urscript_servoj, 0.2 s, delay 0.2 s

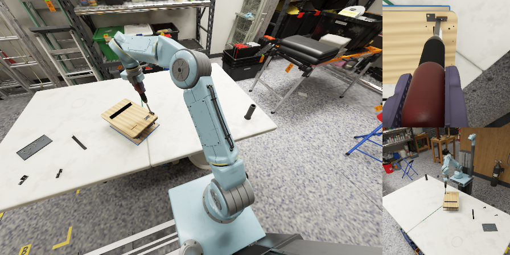R joints -3 42 37 63 -59 104 -136, 619 204 285, -2 -8 -100, -64 -77 7, 34. Torso joints 451. Base. Camera 11 159 673, 59 -21 -78, -34 -94 0
servoj([-0.0553, 0.7262, 0.6483, 1.1050, -1.0369, 1.8078, -2.3799])
rq_move(135)
set_torso([0.451])
set_base([0.000, 0.000, 0.0000])

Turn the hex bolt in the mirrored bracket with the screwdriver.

servoj([-0.0483, 0.7244, 0.6559, 1.1075, -1.0262, 1.7972, -2.3761])
rq_move(167)
